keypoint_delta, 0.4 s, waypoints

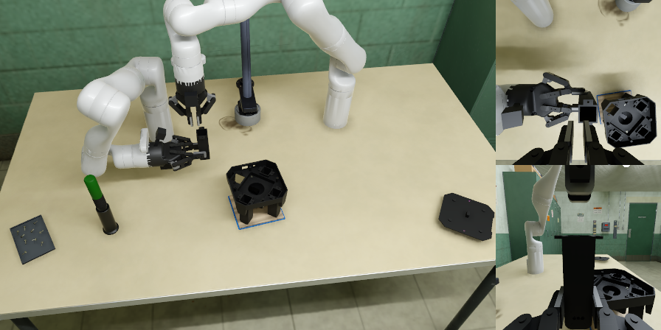R -157 940 940, 99 0 11, 11 0 -99, 29. L -155 809 939, 0 100 0, 99 0 12, 12. Camera 1121, 0 73 68, 100 1 0

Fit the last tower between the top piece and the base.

R500500500503500471497500529 L499542500504499500504499501
